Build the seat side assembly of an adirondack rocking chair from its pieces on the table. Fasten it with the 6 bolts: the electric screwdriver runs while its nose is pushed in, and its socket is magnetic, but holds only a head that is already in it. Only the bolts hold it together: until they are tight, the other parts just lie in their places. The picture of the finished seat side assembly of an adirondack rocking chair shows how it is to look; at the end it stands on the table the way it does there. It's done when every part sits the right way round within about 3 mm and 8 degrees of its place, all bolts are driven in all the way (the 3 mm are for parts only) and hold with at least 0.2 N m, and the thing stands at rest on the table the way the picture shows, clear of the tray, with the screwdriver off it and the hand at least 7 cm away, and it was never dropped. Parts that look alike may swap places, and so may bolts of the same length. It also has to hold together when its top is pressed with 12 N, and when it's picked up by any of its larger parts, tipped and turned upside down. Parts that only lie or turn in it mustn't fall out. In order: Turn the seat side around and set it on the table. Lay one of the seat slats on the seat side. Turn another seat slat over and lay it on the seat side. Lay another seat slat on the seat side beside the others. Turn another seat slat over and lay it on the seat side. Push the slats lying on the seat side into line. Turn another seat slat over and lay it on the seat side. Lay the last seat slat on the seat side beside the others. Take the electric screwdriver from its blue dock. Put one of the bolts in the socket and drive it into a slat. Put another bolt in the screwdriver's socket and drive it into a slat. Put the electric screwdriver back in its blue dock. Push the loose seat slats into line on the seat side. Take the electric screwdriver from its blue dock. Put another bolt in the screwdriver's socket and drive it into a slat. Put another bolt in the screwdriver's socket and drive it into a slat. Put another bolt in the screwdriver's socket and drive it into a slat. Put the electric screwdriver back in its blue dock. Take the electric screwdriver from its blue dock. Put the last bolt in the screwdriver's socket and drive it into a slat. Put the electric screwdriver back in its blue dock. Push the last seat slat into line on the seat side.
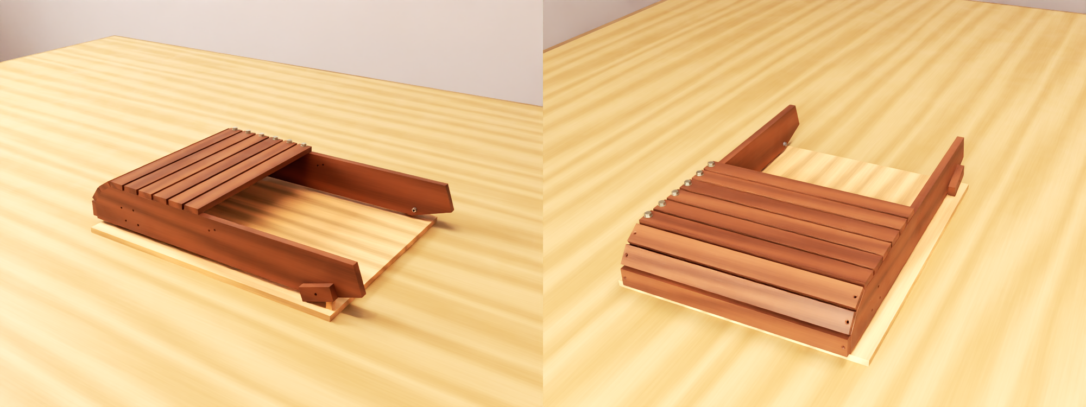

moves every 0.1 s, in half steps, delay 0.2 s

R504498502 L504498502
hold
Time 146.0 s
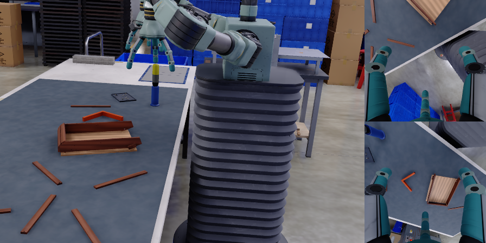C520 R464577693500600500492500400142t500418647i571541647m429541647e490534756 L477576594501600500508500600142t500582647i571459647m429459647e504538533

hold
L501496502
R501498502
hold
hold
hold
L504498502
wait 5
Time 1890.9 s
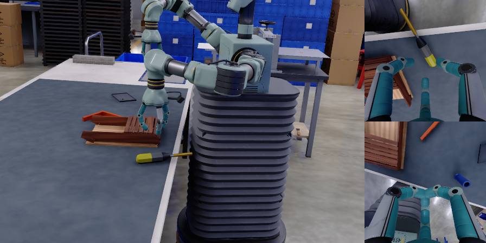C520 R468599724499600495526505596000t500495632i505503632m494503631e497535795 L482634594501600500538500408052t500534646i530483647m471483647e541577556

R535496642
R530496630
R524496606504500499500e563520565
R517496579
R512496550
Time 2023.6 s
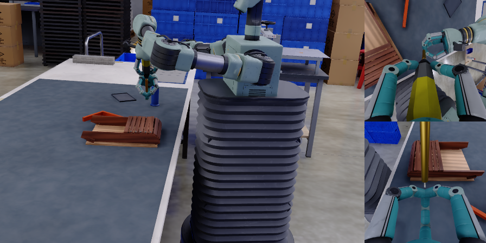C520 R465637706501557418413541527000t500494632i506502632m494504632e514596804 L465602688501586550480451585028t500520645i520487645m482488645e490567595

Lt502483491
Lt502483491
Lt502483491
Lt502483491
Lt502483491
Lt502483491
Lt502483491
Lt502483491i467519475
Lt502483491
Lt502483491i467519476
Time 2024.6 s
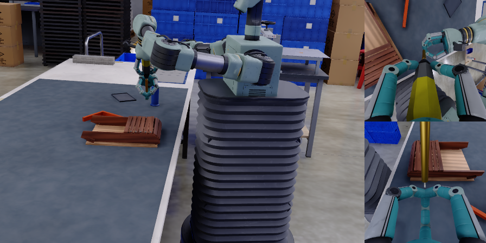C520 R465637706501557418413541527000t500494632i506502632m494504632e514596804 L465602688501586550480451585028t500520645i520488645m482488645e490567595

Lt502483491
Lt502483491
Lt502483491
Lt502483491
Lt502483491
Lt502483491
L502494496t502483491
L502490490500498500500t502483491
R502496496502502499500 L499484480496496498500t502483491
R500496487507506492500 L497480458492488493500t502483491
R494498474515512483500 L490480434486480489500t502483491
R487498452526524471500 L482484404477466485500t502483491
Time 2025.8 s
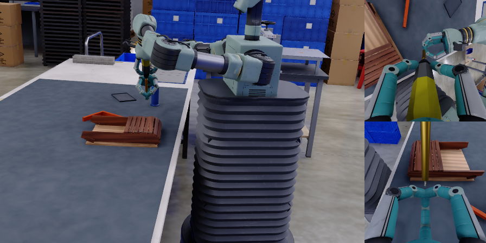C520 R465637706501557418413541528000t500494632i506502632m494504632e513596804 L465601687501587550478452585028t500520645i520488645m482488645e490565594

R479500432537536460500 L475488384472458481500t502483491
R474498413545550451500 L472494376469452481500t502483491
R470498406552558447500 L472498373468450482500t502483491
R467496396557570446500 L472498373466448484500t502483491
R463496391562580450500 L471496372463444486500t502483491
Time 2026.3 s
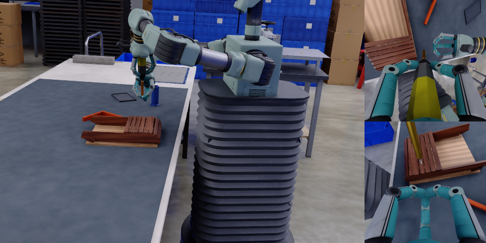C520 R461638695501572431432551553000t500494632i506502632m494504632e498589792 L461600667500593536453469583027t500520645i520488645m482488645e495558586

R462498384566588454500 L468498369463442489500t502483491
R464502382567592461500 L467504370464440491500t502483491
R470510390559588471500 L470520383468448495500t502483491i467519475
R473520403552578481500 L478538402475456497500t502483491
R481534428538560490500 L487554433482470499500t502483491
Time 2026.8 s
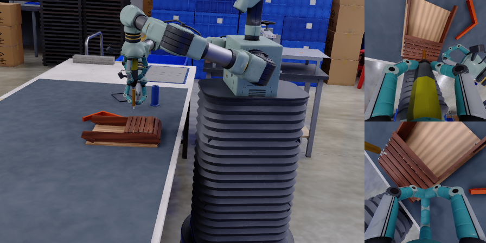C520 R454639675501594467489533594000t500494632i506502632m494504632e478575755 L454601642500599513423492563027t500520645i520488645m482488645e500551581

R487542452526540494500 L494564461487482500500t502482491
R493542475514522499500 L497558484t502482491i466519475
R495534491 L499544496t502482491
R497522500503504500500 L500524503t502483491i467519475
R500510503 Lt502483491
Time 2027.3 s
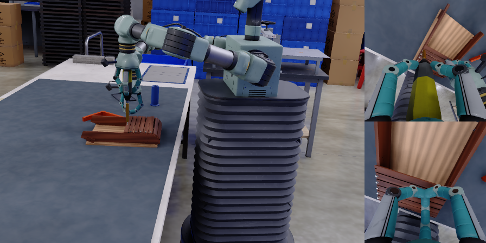C520 R450646663500599489524511597000t500494632i505502632m494504632e474574734 L451612630500600502413499550027t500520645i520488645m482488645e500555578

Lt502483491
Lt502483491i466519475
Lt502482491i466519474
Lt502482491
L503496500500498500500t502483491i467519475
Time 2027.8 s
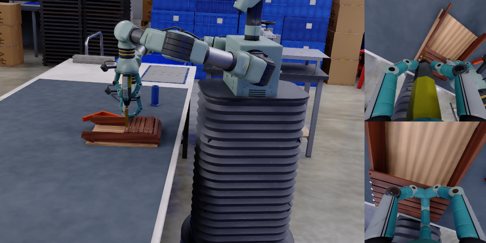C520 R449649663500599490525510596000t500494632i506502632m494504632e474575733 L451615630500600502413499550027t500520645i520488645m482488645e500556578

Lt502483491
Lt502483491
Lt502483491i466519475
Lt502482491i466519474
L503494503t502482491
Lt502483491i467519475
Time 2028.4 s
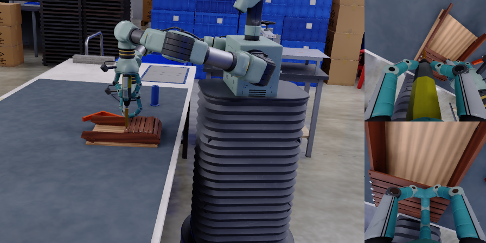C520 R449649663500599490525510596000t500494632i505502632m494504632e474575734 L451615630500600502413499549027t500520645i520488645m482488645e500556577

Lt502483491
Lt502483491
Lt502483491i466519474
Lt502482491
Lt502482491
Lt502483491i467519475
Lt502483491
Lt502483491
Lt502483491i466519474
Lt502483491
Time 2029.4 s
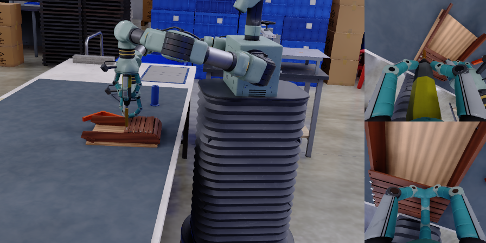C520 R449649663500599490525510596000t500494632i506502632m494504632e474575734 L451615630500600502413499549027t500520645i520488645m482488645e500556578

Lt502482491
Lt502482491i466519475
Lt502483491i467519475
Lt502483491
Lt502483491
Lt502483491i466519474
Lt502483491
Lt502483491
Lt502483491
Lt502483491
Lt502483491
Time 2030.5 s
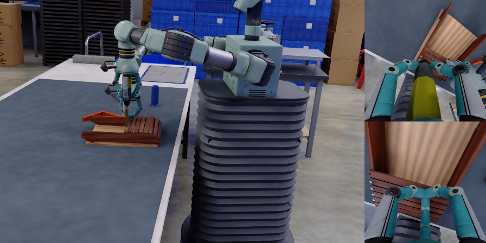C520 R449649663500599490525510596000t500494632i505502632m494504632e474575734 L451615630500600502413499549027t500520645i520488645m482488645e500556578

Lt502483491
Lt502483491
Lt502483491
Lt502483491
Lt502483491
Lt502483491
Lt502483491
Lt502483491m527508484
Lt502483491
Lt502483491
Lt502482491
Lt502482491
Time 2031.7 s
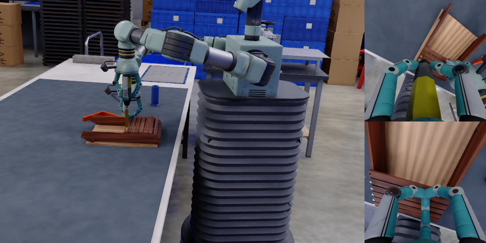C520 R449649663500599490525510596000t500494632i506502632m494504632e474575734 L451615630500600502413499549027t500520645i520488645m482488645e500556578

Lt502482491i467519475
Lt502483491
Lt502483491
Lt502483491
Lt502483491i466519474
Lt502482491
Lt502482491
Lt502482491i466519475
Lt502483491i467519475
Lt502483491
Lt502483491
Lt502483491i466519474
Lt502483491
Lt502482491
Lt502482491
Lt502483491i466519475
Lt502483491i467519475
Lt502483491
Lt502483491
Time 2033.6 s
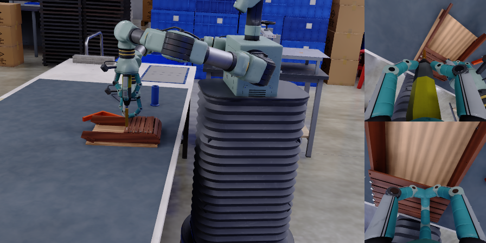C520 R449649663500599490525510596000t500494632i505502632m494504632e474575734 L451615630500600502413499549027t500520645i520488645m482488645e500556578

Lt502483491i466519474
Lt502482491
Lt502482491
Lt502482491
Lt502483491i467519475
Lt502483491
Lt502483491
Lt502483491i466519474
Lt502483491
Lt502482491
Lt502482491
Lt502483491
Lt502483491i467519475
Lt502483491
Lt502483491i466519474
Lt502483491
Lt502482491m527509484
